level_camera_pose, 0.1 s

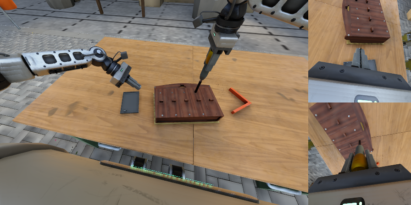R 215 247 360, 1 100 0, 15 0 99, 34. L -80 374 362, 72 67 -15, -20 0 -98, 2. Base. Head 11 55. Camera 1238, 0 82 58, 100 0 0
R554562340501600500515500599034 L480594340572567485480500402002 B500500500 E500500

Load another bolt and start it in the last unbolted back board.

R554560340500600500514500599025 L480593340572567485480500402000
